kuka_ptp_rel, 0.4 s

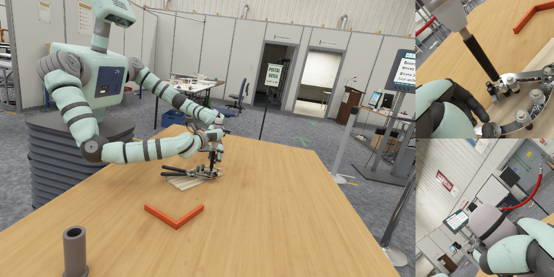R joints 44 22 -18 77 127 -39 20, 616 -28 214, -10 99 11, 99 9 9, 0, tips 31 54 86, 16 28 62, 4 28 61. L joints 68 23 -49 60 88 -63 15, 613 -10 44, -16 -16 -97, -71 70 0, 0, tips 14 -32 90, 15 -47 92, 5 -36 62. Torso joints 206. Base. Camera 739 -945 449, -16 94 -30, 97 21 14

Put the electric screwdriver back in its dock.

R: PTP_REL {A1 -0.01, A2 0.31, A3 -0.20, A4 0.56, A5 -0.29, A6 0.38, A7 0.52}
R: SET_thumb({thumb_x -0.5, thumb_y -1.1, thumb_z 0.2})
R: SET_middle({middle_x 1.3, middle_y 0.0, middle_z 0.0})
L: PTP_REL {A1 0.09, A2 0.04, A3 0.03, A4 0.02, A5 0.09, A6 -0.11, A7 0.06}
L: GRIP(0.6)
